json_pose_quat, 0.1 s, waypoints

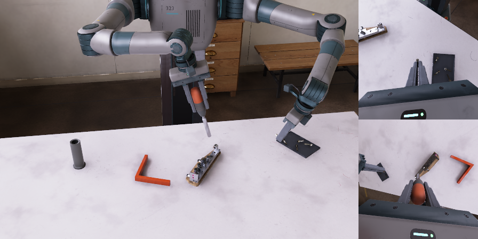R 632 50 257, -4 27 -96, 3 -96 -27, 35. L 593 368 85, -22 -27 -94, -78 63 0, 4. Base. Camera 1829 -33 1032, -82 1 -57, 1 100 -1
{"right": {"position": [0.632, 0.050, 0.257], "rotation": [0.138, -0.990, -0.016, 0.017], "gripper": 0.035}, "left": {"position": [0.593, 0.368, 0.085], "rotation": [0.162, 0.425, -0.887, 0.077], "gripper": 0.004}, "base": [0.000, 0.000, 0.000]}

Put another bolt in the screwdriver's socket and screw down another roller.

{"right": {"position": [0.632, 0.052, 0.255], "rotation": [0.131, -0.991, -0.016, 0.018], "gripper": 0.025}, "left": {"position": [0.611, 0.268, 0.095], "rotation": [0.331, 0.522, -0.750, 0.233], "gripper": 0.000}, "base": [-0.001, 0.000, 0.000]}
